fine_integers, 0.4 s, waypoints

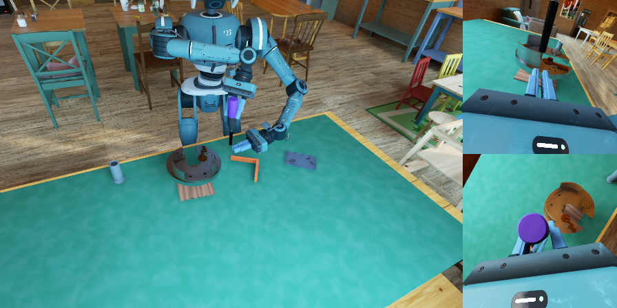R 542 17 326, 48 -31 -82, -55 -84 0, 35. L 526 45 145, 25 -95 -17, -97 -25 0, 7. Base. Camera 1368 -167 876, -73 17 -66, 18 98 6
54178,1661,32556,27296,-8129,8536,3460,52636,4540,14462,15344,-11817,12936,715,0,0,0

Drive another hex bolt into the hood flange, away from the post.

60769,-9204,33721,29111,-3733,8993,66,51210,12442,13750,18626,-8898,9189,1715,1,-5,0
